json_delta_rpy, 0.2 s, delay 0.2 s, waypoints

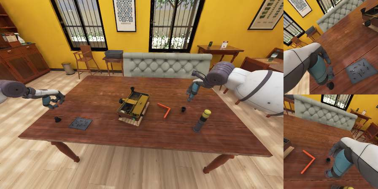R 728 -333 247, -1 23 -97, 92 -39 -10, 58, tips 21 19 153, 33 97 154, 9 97 154. L 702 593 181, 0 0 -100, -98 17 0, 1, tips 24 -42 133, 27 -74 135, 9 -54 93. Base. Head 0 38. Camera 217 0 660, 79 0 -62, 0 -100 0

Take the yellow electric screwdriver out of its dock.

{"right": {"position": {"x": -70.0, "y": -60.0, "z": 10.0}, "rotation": {"roll": -3.6, "pitch": 2.9, "yaw": -1.6}, "thumb": {"thumb_x": 0.1, "thumb_y": 0.2, "thumb_z": 0.4}, "index": {"index_x": 0.1, "index_y": 0.5, "index_z": 0.1}, "middle": {"middle_x": 0.0, "middle_y": 0.2, "middle_z": 0.1}}, "left": {"position": {"x": 0.6, "y": 0.3, "z": 0.8}, "rotation": {"roll": 0.4, "pitch": 0.1, "yaw": -0.3}, "grip": 0.00, "thumb": {"thumb_x": -0.1, "thumb_y": -0.4, "thumb_z": -0.6}, "index": {"index_x": -0.2, "index_y": -0.3, "index_z": -0.1}, "middle": {"middle_x": 0.0, "middle_y": -0.1, "middle_z": 0.2}}, "base": {"forward": 0.0, "left": 0.2, "turn_left": 0.0}, "head": {"pan": -0.1, "tilt": 0.1}}
